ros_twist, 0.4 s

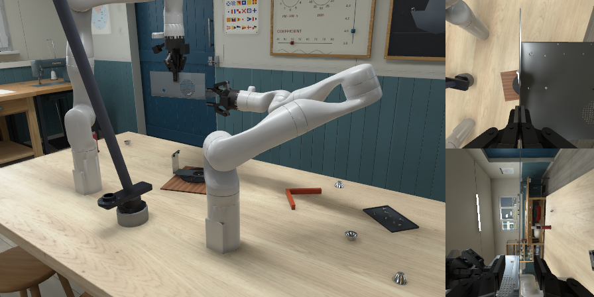R 441 12 336, 0 100 0, -1 0 -100, 45. L 354 110 422, 0 1 -100, 98 21 0, 0. Camera -679 -907 599, 75 58 -31, 61 -79 -2

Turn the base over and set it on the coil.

right_twist: {linear: {x: -0.001, y: 0.052, z: 0.001}, angular: {x: 0.00, y: 0.00, z: 0.00}}
right_gripper: {position: 0.045}
left_twist: {linear: {x: 0.000, y: 0.000, z: 0.000}, angular: {x: 0.00, y: 0.00, z: 0.00}}
left_gripper: {position: 0.000}
